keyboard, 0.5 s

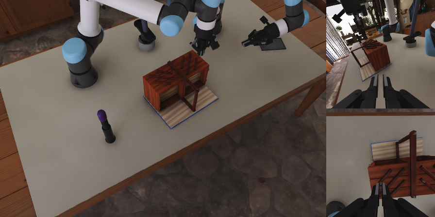R 176 859 884, 0 100 0, -87 0 -49, 5. L 422 915 1001, -91 35 -23, -14 26 96, 10. Camera 1119, 0 83 55, 100 0 0

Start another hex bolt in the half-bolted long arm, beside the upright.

R> a106 f9 s32 x5 L> d93 f36 w58 k12 e24 l22
